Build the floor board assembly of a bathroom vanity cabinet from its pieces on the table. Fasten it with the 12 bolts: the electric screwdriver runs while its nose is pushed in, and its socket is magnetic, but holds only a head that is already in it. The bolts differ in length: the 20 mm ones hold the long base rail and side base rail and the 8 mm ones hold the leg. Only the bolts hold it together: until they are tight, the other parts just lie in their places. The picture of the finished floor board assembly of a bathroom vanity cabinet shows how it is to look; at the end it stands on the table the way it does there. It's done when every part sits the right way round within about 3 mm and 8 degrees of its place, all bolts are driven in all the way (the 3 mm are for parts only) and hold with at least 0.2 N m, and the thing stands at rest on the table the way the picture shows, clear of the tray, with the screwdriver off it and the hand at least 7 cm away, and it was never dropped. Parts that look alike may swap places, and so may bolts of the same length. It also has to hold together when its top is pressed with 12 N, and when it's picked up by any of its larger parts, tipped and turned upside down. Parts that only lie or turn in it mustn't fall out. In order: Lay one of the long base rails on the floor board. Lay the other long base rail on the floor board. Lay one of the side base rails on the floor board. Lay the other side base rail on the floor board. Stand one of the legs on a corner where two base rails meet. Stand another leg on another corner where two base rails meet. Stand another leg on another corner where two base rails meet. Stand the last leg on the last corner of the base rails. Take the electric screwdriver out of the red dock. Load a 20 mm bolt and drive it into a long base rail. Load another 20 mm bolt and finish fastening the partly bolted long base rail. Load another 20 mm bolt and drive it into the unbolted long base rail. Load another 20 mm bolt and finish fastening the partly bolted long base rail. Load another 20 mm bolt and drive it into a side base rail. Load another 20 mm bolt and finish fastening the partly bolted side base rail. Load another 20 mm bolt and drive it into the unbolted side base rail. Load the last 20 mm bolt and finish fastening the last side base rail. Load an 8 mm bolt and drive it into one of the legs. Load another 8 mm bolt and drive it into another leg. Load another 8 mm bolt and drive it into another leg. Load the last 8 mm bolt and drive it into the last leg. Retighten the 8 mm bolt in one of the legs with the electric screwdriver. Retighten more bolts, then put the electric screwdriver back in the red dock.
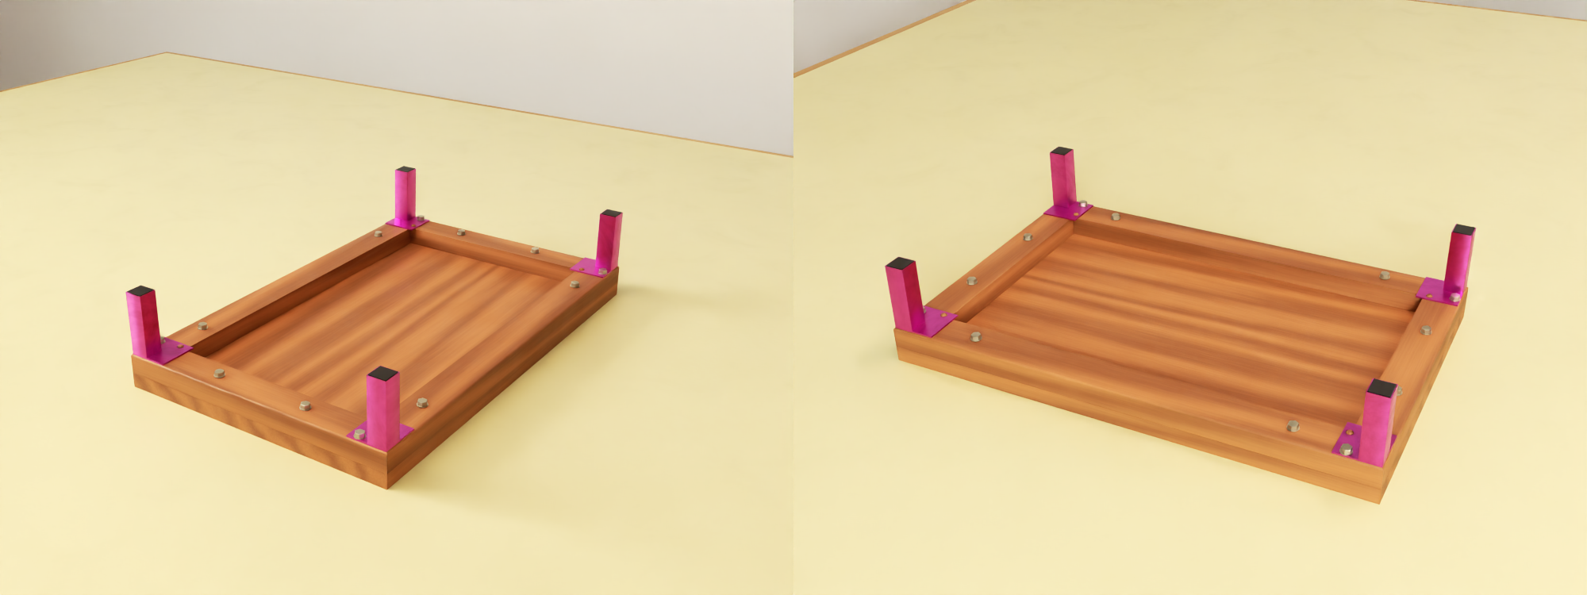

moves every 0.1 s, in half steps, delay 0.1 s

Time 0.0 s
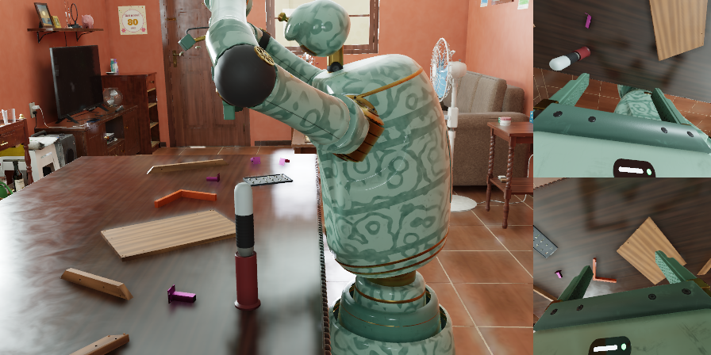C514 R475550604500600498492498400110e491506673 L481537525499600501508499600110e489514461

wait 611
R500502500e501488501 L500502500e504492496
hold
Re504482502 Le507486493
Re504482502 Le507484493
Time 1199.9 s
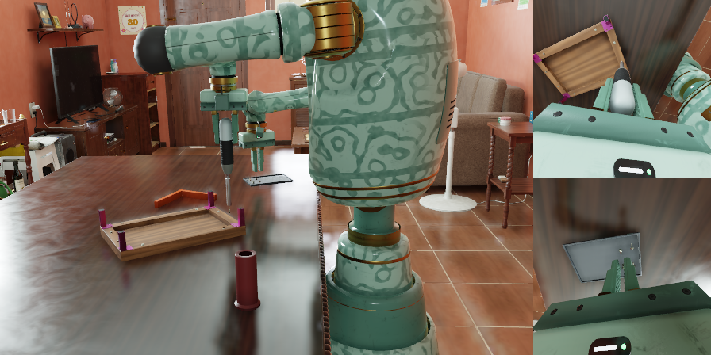C514 R488611694499600500407499463008e559542689 L471564585501600504600499492032e447506517

R501500499
hold
hold
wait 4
L501498499499498499500
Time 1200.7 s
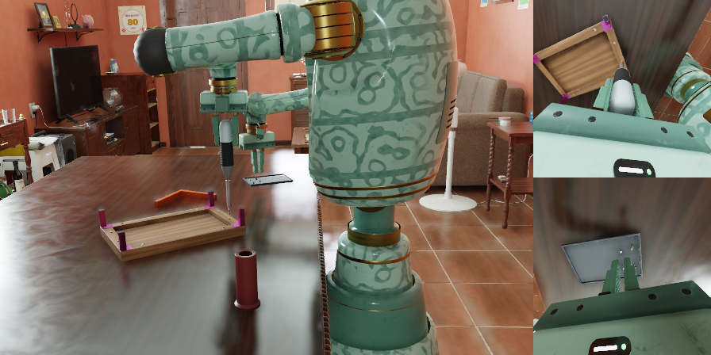C514 R488611694499600500407499463008e559543689 L471565585501600505600499492032e447506517

hold
hold
L500496500
hold
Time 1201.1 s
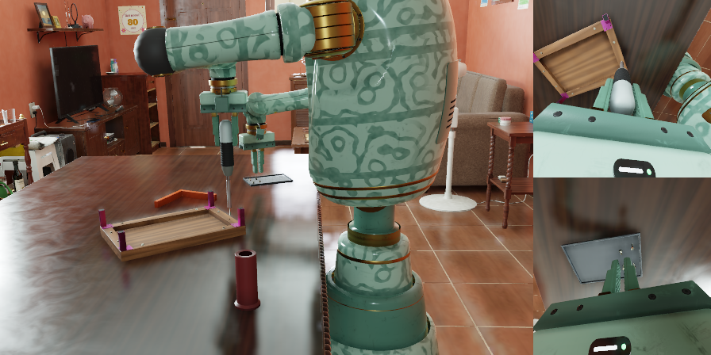C514 R488611694499600500407499463008e559543689 L471565585502600504600499493032e447506517

hold
hold
hold
hold
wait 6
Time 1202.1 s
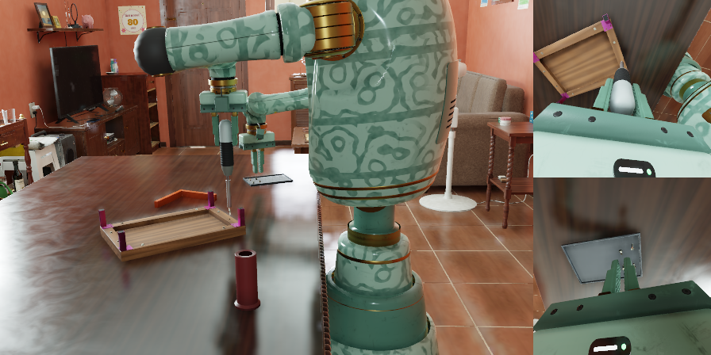C514 R488611694499600500407499463008e559543689 L471565585502600504600499493032e447506517

hold
hold
hold
hold
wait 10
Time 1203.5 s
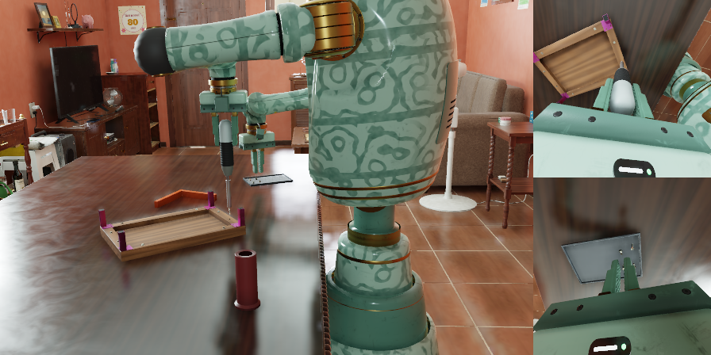C514 R488611694499600500407499463008e559543689 L471565585502600504600499493032e447506517

hold
hold
hold
hold
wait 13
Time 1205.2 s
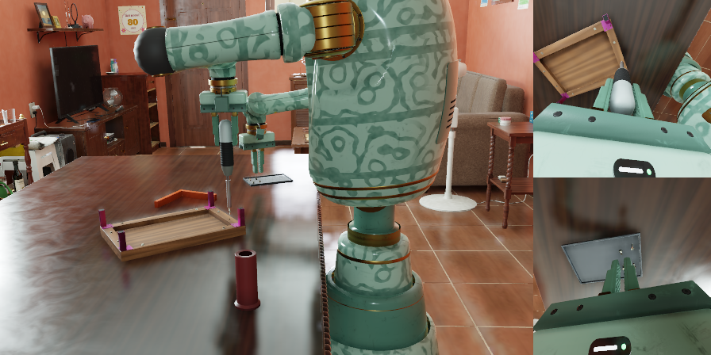C514 R488611694499600500407499463008e559543689 L471565585502600504600499493032e447506517

hold
hold
hold
hold
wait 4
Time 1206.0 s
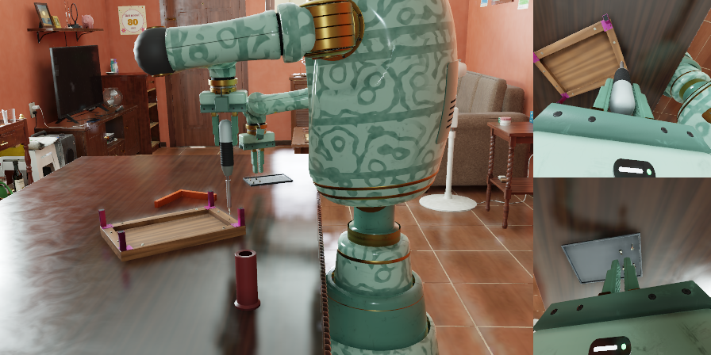C514 R488611694499600500407499463008e559543689 L471565585502600504600499493032e447506517

hold
hold
hold
hold
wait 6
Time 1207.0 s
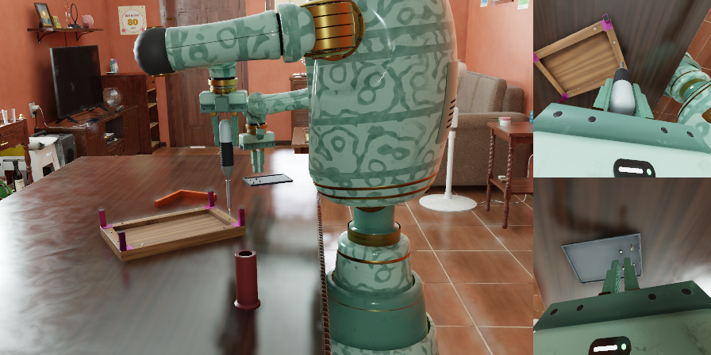C514 R488611694499600500407499463008e559543689 L471565585502600504600499493032e447506517

hold
hold
hold
hold
hold
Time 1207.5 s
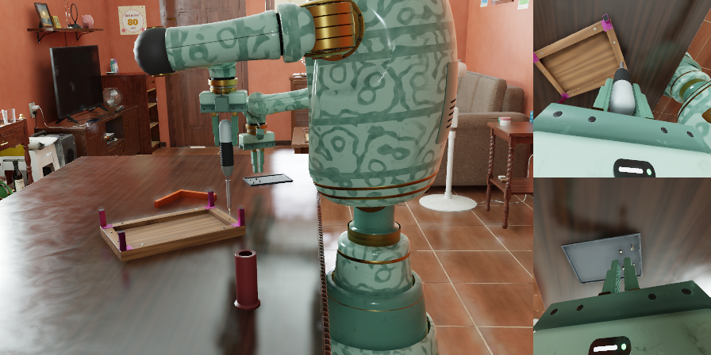C514 R488611694499600500407499463008e559543689 L471565585502600504600499493032e447506517

hold
hold
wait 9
L500500497
L500504494501502501500
